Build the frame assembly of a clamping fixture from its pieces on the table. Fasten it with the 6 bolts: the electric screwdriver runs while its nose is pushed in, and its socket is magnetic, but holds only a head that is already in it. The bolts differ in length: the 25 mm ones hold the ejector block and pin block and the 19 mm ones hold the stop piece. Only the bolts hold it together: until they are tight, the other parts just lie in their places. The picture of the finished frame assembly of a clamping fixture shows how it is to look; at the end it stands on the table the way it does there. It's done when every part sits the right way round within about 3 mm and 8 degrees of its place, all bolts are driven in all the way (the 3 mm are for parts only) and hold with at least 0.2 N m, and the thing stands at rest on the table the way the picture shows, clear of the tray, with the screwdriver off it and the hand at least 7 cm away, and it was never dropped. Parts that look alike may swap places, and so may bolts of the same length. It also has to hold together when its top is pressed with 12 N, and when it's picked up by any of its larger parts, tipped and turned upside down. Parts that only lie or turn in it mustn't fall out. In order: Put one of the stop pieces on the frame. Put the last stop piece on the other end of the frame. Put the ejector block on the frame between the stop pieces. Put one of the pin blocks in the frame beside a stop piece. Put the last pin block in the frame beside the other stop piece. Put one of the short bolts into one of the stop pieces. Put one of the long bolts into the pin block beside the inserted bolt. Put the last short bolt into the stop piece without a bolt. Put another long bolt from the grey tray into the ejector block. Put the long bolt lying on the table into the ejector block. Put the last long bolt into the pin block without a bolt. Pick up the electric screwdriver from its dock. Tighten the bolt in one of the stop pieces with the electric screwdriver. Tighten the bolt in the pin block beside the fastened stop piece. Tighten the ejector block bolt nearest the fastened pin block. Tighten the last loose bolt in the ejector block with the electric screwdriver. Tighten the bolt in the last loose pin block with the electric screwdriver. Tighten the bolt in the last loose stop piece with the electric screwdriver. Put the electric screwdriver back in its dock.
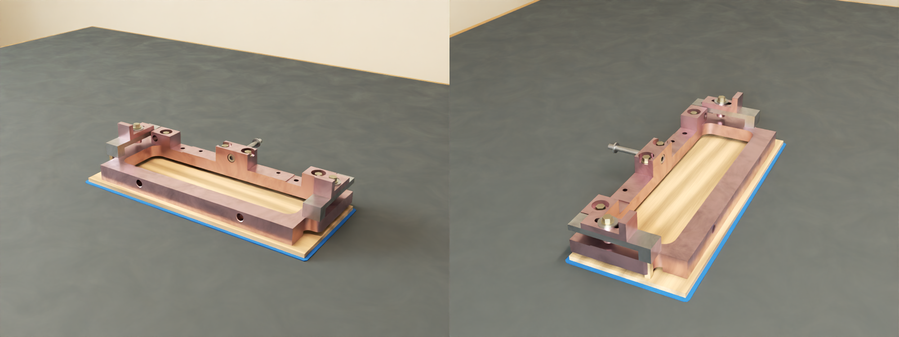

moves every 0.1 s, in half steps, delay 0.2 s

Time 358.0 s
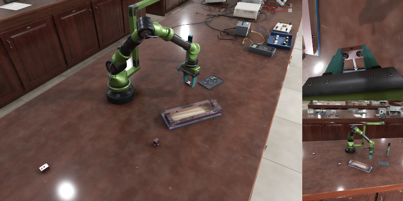C539 R552680513499600500439499579046e490582486

R512488464500536500500
R509490464500538500500
R506494464500538500500
R507494463500538500500
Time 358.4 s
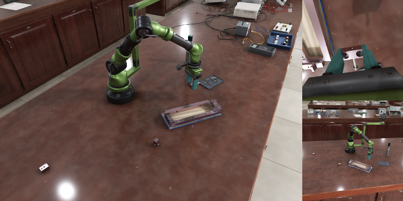C539 R554677505500600500464500593046e489581486

R506492462500538500500e495502490
R506494462499538499500
R506494462499536499500
R503494462500536500500
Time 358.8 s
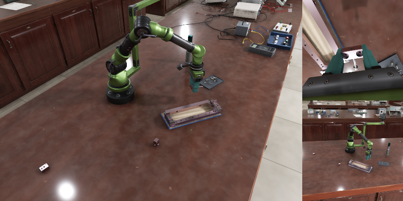C539 R555676498500600500488500599046e488581485

R503496462500538500500
R502498463500538500500
R499500460500538500500
R497502459500538500500
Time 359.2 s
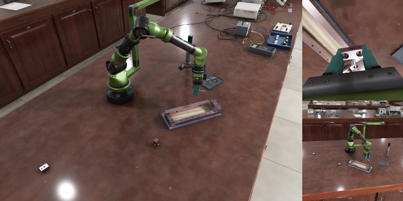C539 R556675488500600500520500598046e487581484

R497502462500538500500
R497502462500538500500
R496504463499538499500
R497506462499536499500
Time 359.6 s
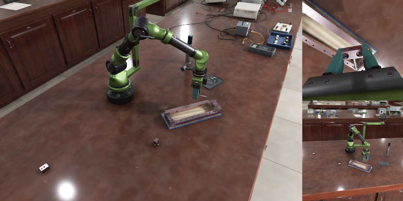C539 R556675481500600500544500590046e487581483

R499506460500536500500
R499506460500538500500
R496508460500538500500
R495510459500538500500e500508483
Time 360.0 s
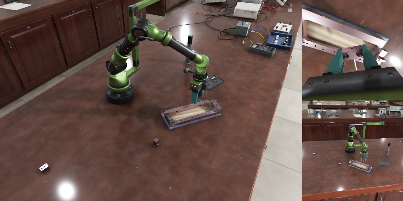C539 R556676472500600500567500574046e487582481

R495512459500538500500
R492514462499536499500
R492518465499532499500
R492528471500526500500
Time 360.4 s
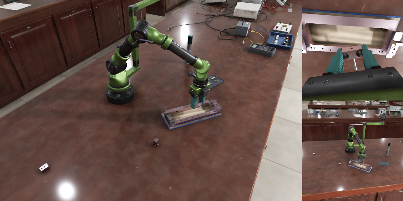C539 R554679462500600500587500549046e487584478

R494534478500518500500
R497530489500510500500
R498522496
R500512500
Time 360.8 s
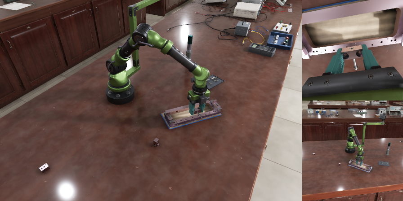C539 R553685457500600499594500533046e489587476

hold
hold
hold
hold
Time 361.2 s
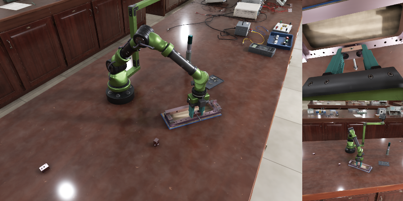C539 R553687456500600499595500532046e490588475

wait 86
R501504501
R501506501
R501510501
R501510501
R501510501
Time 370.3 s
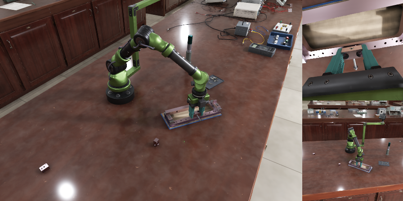C539 R553688457500600499595500532046e490588475

R500508500
R500506500
R499506501
hold
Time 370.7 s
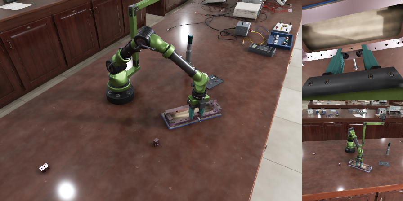C539 R553690457500600499595500532046e491589475

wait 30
R500504500500500500515
R500504500500500500508
hold
hold
hold
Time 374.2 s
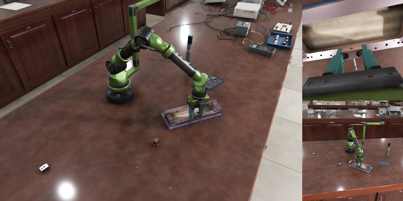C539 R553690457501600500595499532053e491589475

R497504500
hold
hold
hold
hold
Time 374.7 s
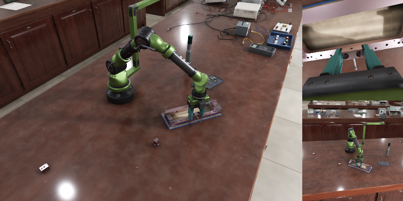C539 R553690457500600499595500532054e491589475

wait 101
R499500501
R500490500
R500474500501500499500
R497454497504498496500
R493446490508496491484
R485450481514494485500
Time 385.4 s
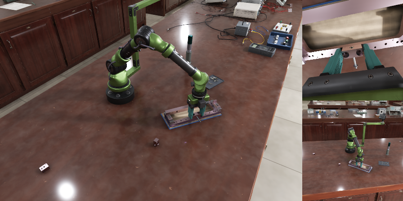C539 R553686457501600500595499532054e488586475

R478460474518492478500
R472470468518490473500
R469478466515488470500
R468484464512488470500e427498464
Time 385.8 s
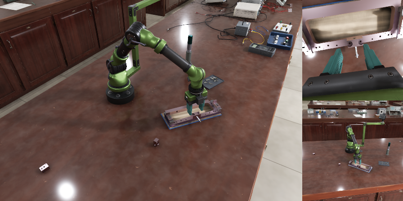C539 R549676452514598511592483536045e476582471

R466486463509488467500
R462488461505488466500
R458490463500488467500e430500484
R455492463495490468500e438498493
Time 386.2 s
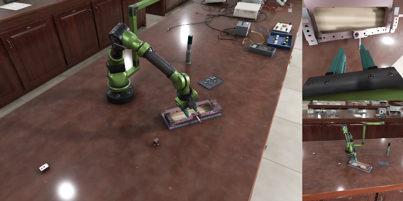C539 R542673444536591520581459542038e460582464

R452494460489490468500e448492506
R445500459484490471500
R441502458478490474500
R444502461473492480500
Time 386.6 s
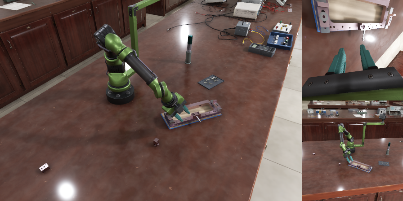C539 R532671436555581519565444550038e448581465

R448504465468494484500
R448508468466496490500
R448510470465496497500
R451512473465496502500
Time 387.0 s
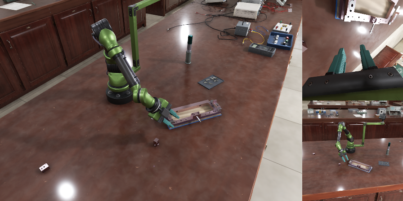C539 R520672428566575506554447565038e447576472

R455516477463498507500
R458518480465500511500
R458518483466500515500
R461518486469500518500e512492517
